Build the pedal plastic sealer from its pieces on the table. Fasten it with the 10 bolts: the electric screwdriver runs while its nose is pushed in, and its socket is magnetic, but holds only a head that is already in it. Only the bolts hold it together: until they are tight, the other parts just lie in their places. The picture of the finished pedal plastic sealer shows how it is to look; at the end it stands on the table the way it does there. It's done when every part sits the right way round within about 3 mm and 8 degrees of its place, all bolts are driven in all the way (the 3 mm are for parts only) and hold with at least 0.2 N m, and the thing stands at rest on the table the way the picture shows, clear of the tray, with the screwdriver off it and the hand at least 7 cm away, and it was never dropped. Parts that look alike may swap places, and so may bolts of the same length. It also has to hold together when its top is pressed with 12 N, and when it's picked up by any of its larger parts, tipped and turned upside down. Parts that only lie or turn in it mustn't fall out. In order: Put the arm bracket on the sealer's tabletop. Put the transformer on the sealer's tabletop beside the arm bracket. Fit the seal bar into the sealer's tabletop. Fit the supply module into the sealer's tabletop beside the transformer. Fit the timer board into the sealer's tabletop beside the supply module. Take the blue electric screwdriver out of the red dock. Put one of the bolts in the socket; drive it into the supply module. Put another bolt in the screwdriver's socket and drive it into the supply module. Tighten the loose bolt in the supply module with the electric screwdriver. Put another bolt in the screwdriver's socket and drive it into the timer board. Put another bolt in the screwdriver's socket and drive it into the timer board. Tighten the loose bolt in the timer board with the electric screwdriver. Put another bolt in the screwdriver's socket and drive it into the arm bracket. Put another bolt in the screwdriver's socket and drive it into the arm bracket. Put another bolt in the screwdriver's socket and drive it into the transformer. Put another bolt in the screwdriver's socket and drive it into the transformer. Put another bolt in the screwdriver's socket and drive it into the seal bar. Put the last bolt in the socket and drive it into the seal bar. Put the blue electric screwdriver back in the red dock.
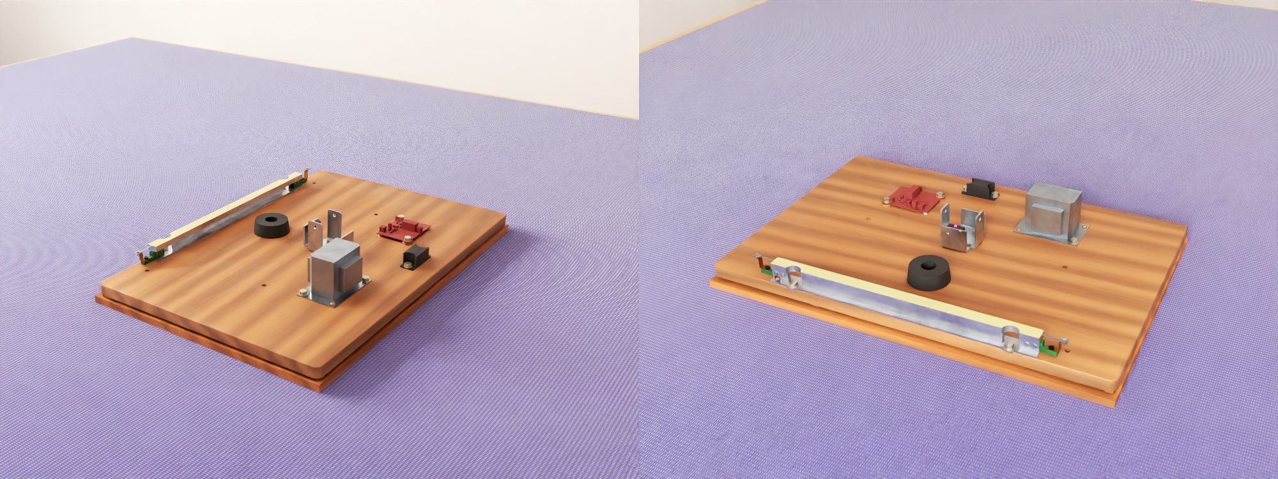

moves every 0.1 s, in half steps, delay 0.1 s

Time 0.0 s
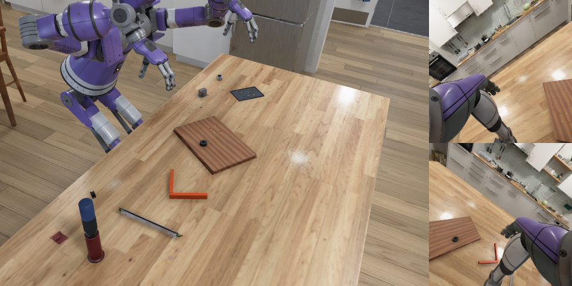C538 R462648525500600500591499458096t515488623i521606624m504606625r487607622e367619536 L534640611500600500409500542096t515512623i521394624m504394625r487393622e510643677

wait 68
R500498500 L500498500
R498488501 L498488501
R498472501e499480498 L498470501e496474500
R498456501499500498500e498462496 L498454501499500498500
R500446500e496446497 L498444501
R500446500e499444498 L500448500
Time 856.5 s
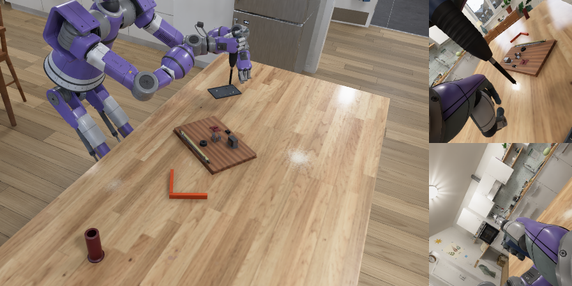C538 R541649635570492571571498430000t567594580i522542581m505540579r489537576e445678565 L546703634506600500483501599001t517465606i518441608m506457574r490460566e481686682

hold
L502498499
hold
hold
hold
hold
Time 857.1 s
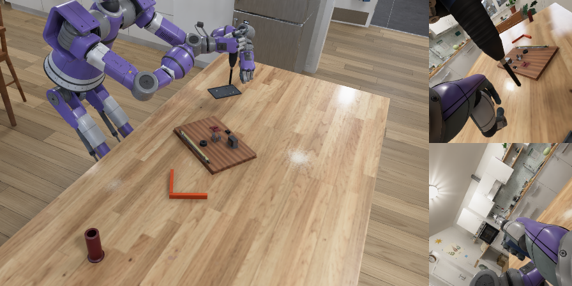C538 R541649635570492571571498430000t567594580i522542581m505540579r489537576e445678565 L547703633500600500482500598001t517465606i518441608m506457574r490460566e483684680

hold
hold
hold
hold
hold
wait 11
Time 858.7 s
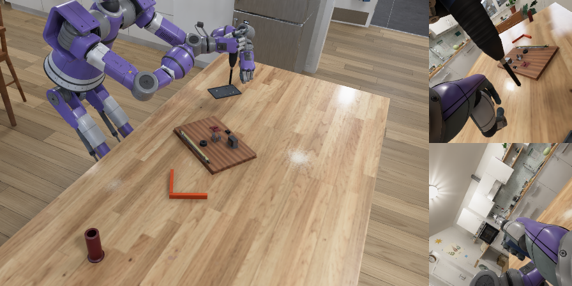C538 R541649635570492571571498430000t567594580i522542581m505540579r489537576e445678565 L547703633500600500482500598001t517465606i518441608m506457574r490460566e483684680

hold
hold
hold
hold
hold
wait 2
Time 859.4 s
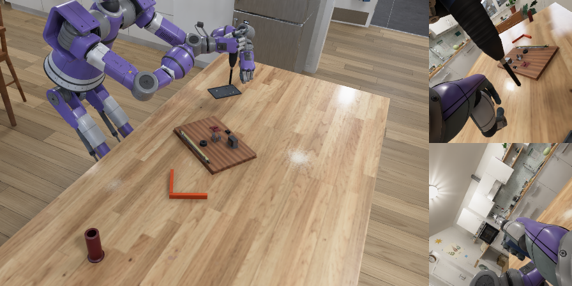C538 R541649635570492571571498430000t567594580i522542581m505540579r489537576e445678565 L547703633500600500482500598001t517465606i518441608m506457574r490460566e483684680

hold
hold
hold
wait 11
R498498496 L497502495
R495500489498502501500 L494504488500498500500
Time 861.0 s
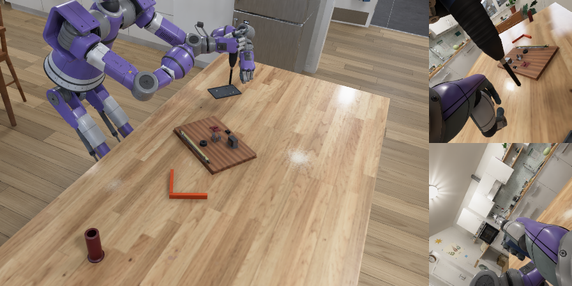C538 R541649635570492571571498430000t567594580i522542581m505540579r489537576e445678565 L547703633500600500482500598001t517465606i518441608m506457574r490460566e483684680

R489500474498506501500e493504481 L487510475500496500500
R484500456498510501500e486506469 L480516461500492500500
R478498439500512500500 L470522446500490500500
R473498426500514500500e474510450 L463524431500488500500
R470502419498514501500 L459528424500486500500
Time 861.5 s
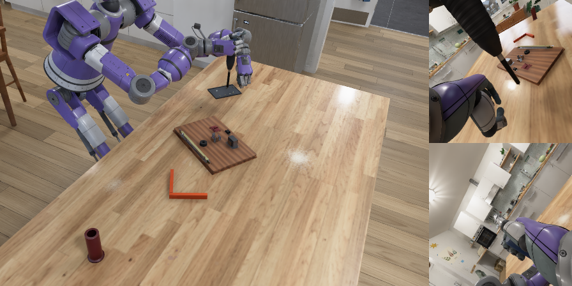C538 R538649625575492566566498425000t567594580i522542581m505540579r489537576e441681557 L542707624500600500476500597001t517465606i518441608m506457574r490460566e479690676

R470506414498514501500e465512444 L458530418500484500500
R470514414498516501500 L455530417500484500500
R470524419498516501500e449538470 L454530418500486500500e465530453
R472532424500514500500e438560493 L458526427500486500500e472522463
R473538426500514500500e431568506 L464522438500488500500e485512483
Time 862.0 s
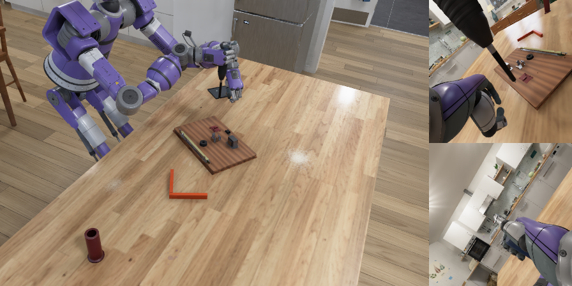C538 R530653603583492555555498417000t567594580i522542581m505540579r489537576e429689548 L530714603500600500463500593001t517465606i518441608m506457574r490460566e471698665

R474542428498514501500e434562507 L473520451500490500500
R476542440498512501500e439552509 L482512464e495504496
R483546455500508500500 L488508477
R489548470500506500500 L495502491499498498500
R494548483e464530521
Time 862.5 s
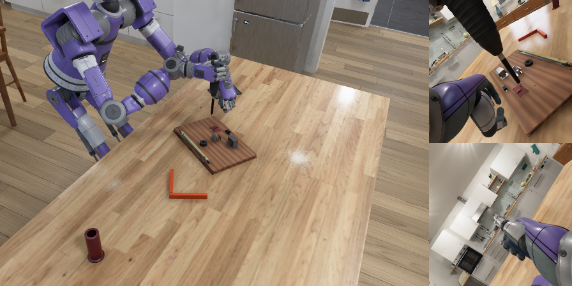C538 R524664587588492547547497412000t567595580i522542581m505540579r489537576e414701550 L525718593500600501458499591001t517465606i518441608m506457574r490460566e470699664

R497542495
R500534500
R500522500
R500514500
hold
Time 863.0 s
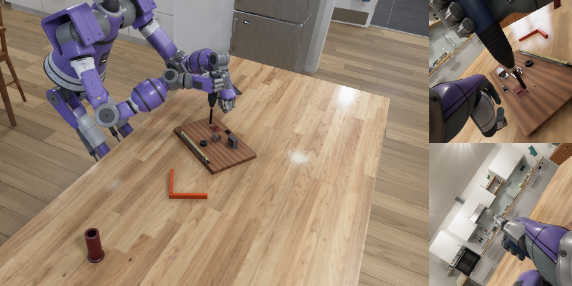C538 R524673586588492547547497412000t567595580i522542581m505540579r489537576e409706554 L525718593500600500457500590001t517465606i518441608m506457574r490460566e470699664

hold
hold
hold
hold
hold
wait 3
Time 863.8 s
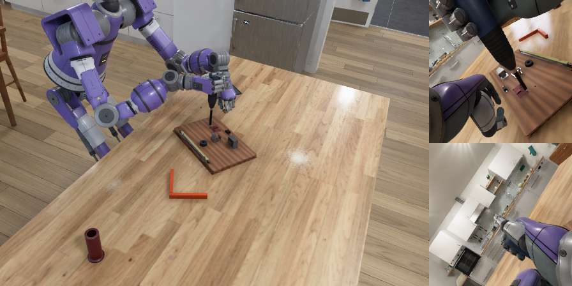C538 R524673586588492546546498411000t567595580i522542581m505540579r489537576e409706554 L525718593500600500457500590001t517465606i518441608m506457574r490460566e470699664

hold
hold
hold
hold
hold
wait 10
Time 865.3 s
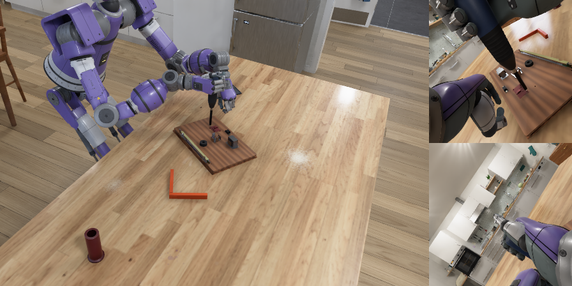C538 R524673586588492546546497411000t567595580i522542581m505540579r489537576e409706554 L525718593500600500457500590001t517465606i518441608m506457574r490460566e470699664

hold
hold
hold
hold
hold
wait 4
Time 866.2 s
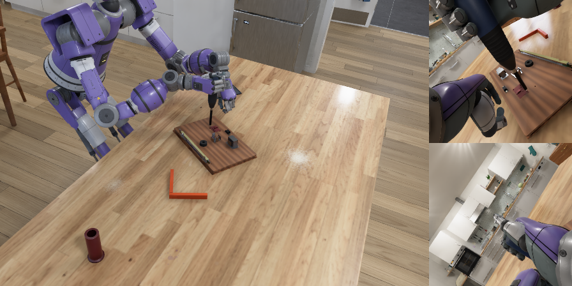C538 R524673586588492546546497411000t567595580i522542581m505540579r489537576e409706554 L525718593500600500457500590001t517465606i518441608m506457574r490460566e470699664

hold
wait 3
R500500500
R500502500
R501504502
R501504502
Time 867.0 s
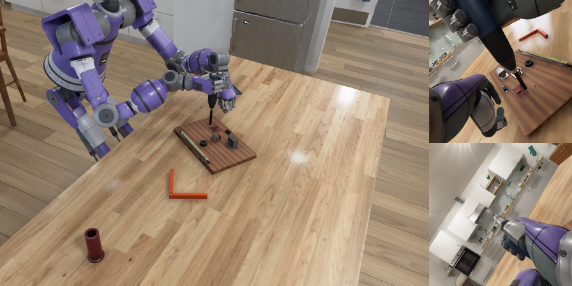C538 R524674586588492546546497411000t567595580i522542581m505540579r489537576e409706554 L525718593500600500457500590001t517465606i518441608m506457574r490460566e470699664

hold
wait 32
R500502500
hold
R500504500e497506511
hold
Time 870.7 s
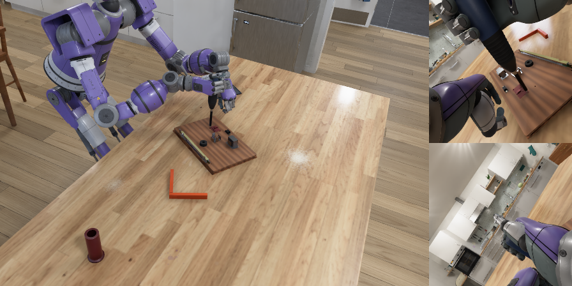C538 R524675586588492546546497411000t567595580i522542581m505540579r489537576e408707555 L525718593500600500457500590001t517465606i518441608m506457574r490460566e470699664

R500502500e495508516
R500502500
hold
hold
R500500500
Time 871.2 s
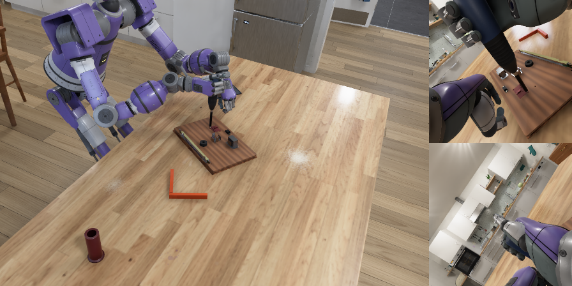C538 R524676586588492546546497411000t567595580i522542581m505540579r489537576e407708558 L525718593500600500457500590001t517465606i518441608m506457574r490460566e470699664

hold
hold
hold
R498500501
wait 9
R499500498
hold
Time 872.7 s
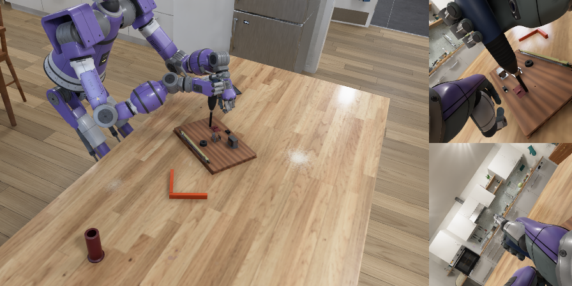C538 R524676586588492546546497411000t567595580i522542581m505540579r489537576e407708558 L525718593500600500457500590001t517465606i518441608m506457574r490460566e470699664

hold
R500500500
R501502502
hold
hold
hold
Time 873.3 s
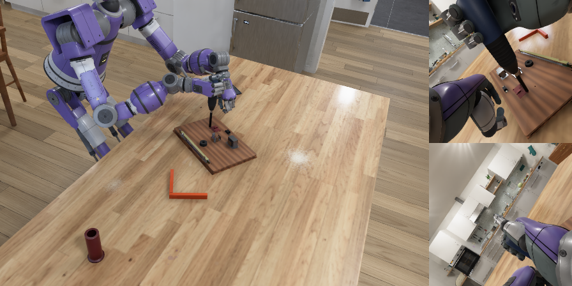C538 R524676586588492546546497411000t567595580i522542581m505540579r489537576e407708558 L525718593500600500457500590001t517465606i518441608m506457574r490460566e470699664

hold
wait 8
R500502500
hold
R500504500
hold
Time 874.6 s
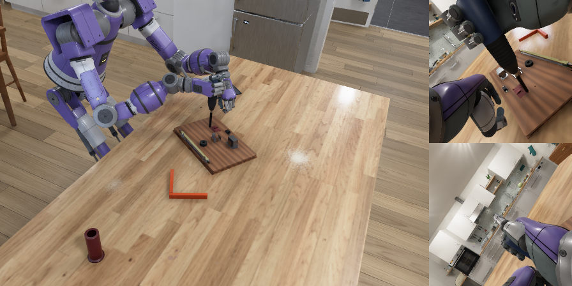C538 R524677586588492546546497411000t567595580i522542581m505540579r489537576e407708558 L525718593501600500457500590001t517465606i518441608m506457574r490460566e470699664

R503506501
hold
hold
hold
hold
hold
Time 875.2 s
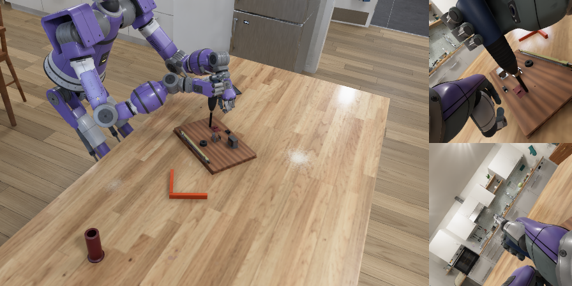C538 R524677586588493547546497411000t567595580i522542581m505540579r489537576e407708558 L525718593500600500457500590001t517465606i518441608m506457574r490460566e470699664

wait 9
R499504498
R499506498
hold
hold
hold
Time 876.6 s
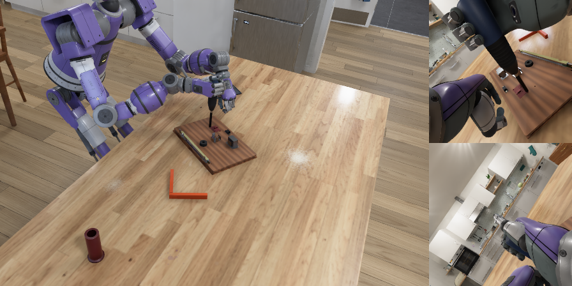C538 R524677586588493547546497411000t567595580i522542581m505540579r489537576e407708558 L525718593501600500457500590001t517465606i518441608m506457574r490460566e470699664

hold
hold
hold
hold
hold
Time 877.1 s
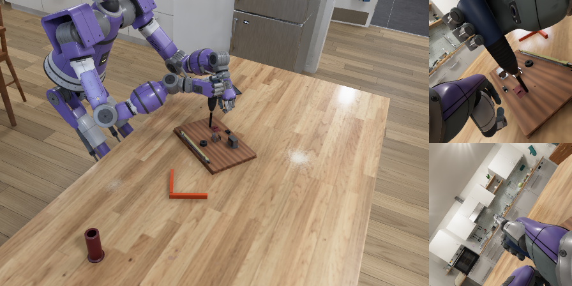C538 R524677586588493547546497411000t567595580i522542581m505540579r489537576e407708558 L525718593501600500457500590001t517465606i518441608m506457574r490460566e470699664

hold
hold
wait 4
R500506500
hold
hold
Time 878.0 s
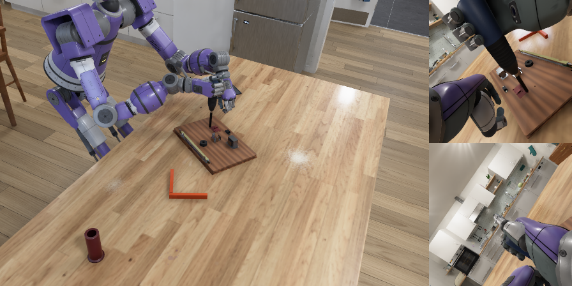C538 R524677586588493547546497411000t567595580i522542581m505540579r489537576e407708558 L525718593501600500457500590001t517465606i518441608m506457574r490460566e470699664

hold
hold
hold
hold
hold
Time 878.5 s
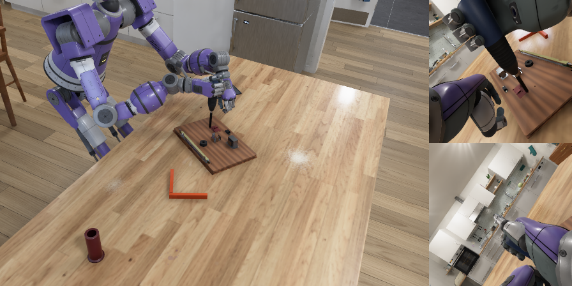C538 R524677586588493547546497412000t567595580i522542581m505540579r489537576e407708558 L525718593501600500457500590001t517465606i518441608m506457574r490460566e470699664

hold
hold
hold
hold
hold
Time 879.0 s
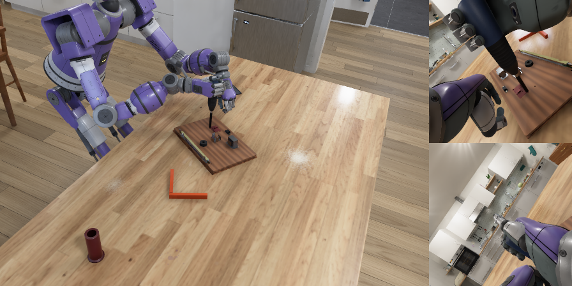C538 R524677586588493547546497411000t567595580i522542581m505540579r489537576e407708558 L525718593501600500457500590001t517465606i518441608m506457574r490460566e470699664

hold
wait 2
R502502499
R500500500
R500494500
R500488500
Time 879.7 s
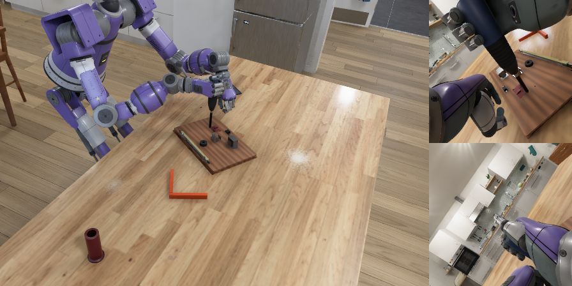C538 R524677586588493546546497411000t567595580i522542581m505540579r489537576e407708558 L525718593500600500457500590001t517465606i518441608m506457574r490460566e470699664

R500478500
R498468501
R498472501
R498478501e511492490
R500486500
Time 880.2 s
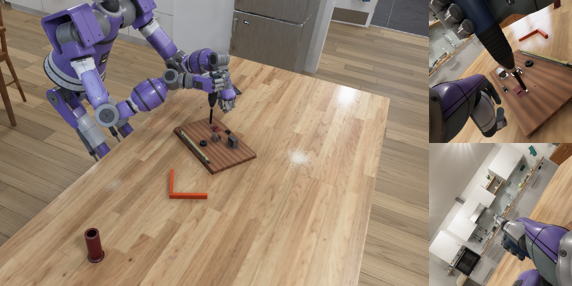C538 R524671586588492546546498411000t567595580i522542581m505540579r489537576e409707557 L525718593500600500457500590001t517465606i518441608m506457574r490460566e470699664

hold
hold
hold
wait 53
R500496500 L501500506
R500494500 L504498516500502500500
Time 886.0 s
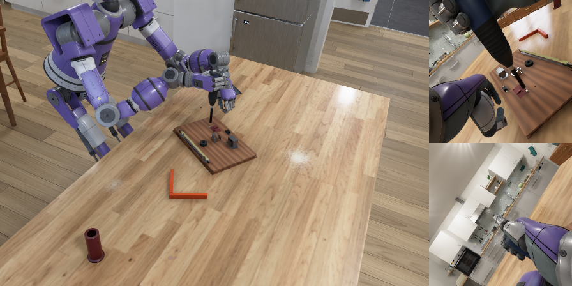C538 R524670586588492546546498411000t567595580i522542581m505540579r489537576e410707557 L525718593500600500457500590001t517465606i518441608m506457574r490460566e470699664

R500490500 L508494534
R500488500 L512488550500504500500
R500480500 L515484569501506502500
R501474502e514490488 L516484584501506502500
R500464504499496503500 L518484592500506500500
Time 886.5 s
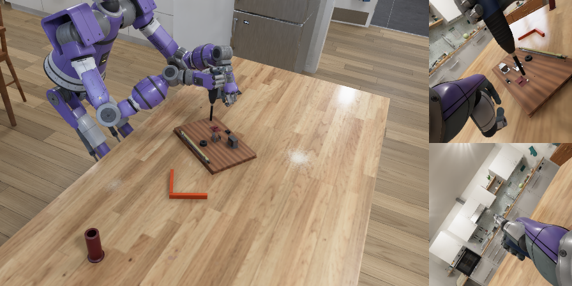C538 R524667586588492546546498411000t567595580i522542581m505540579r489537576e411706556 L528715607500600501461499592001t517465606i518441608m506457574r490460566e471698674

R498454505499490503500 L522486596500508500500
R496452506498486501500e517472462 L524494595498508501500
R497464504498488501500 L521504593498508501500
R497478504498492501500 L519516594497506499500
R498490501 L519524594497506499500
